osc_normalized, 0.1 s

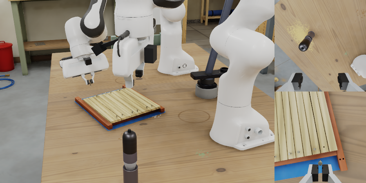R 521 -60 94, -17 52 -84, 98 17 -9, 6. L 438 542 330, 0 0 -100, -50 -86 0, 60. Camera 587 1299 625, -18 -90 -40, -98 21 -2

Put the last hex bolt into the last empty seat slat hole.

[0.002, 0.032, -0.030, 0.006, -0.027, 0.053, 1.00, 0.000, 0.001, 0.000, 0.000, 0.000, 0.000, -0.49]
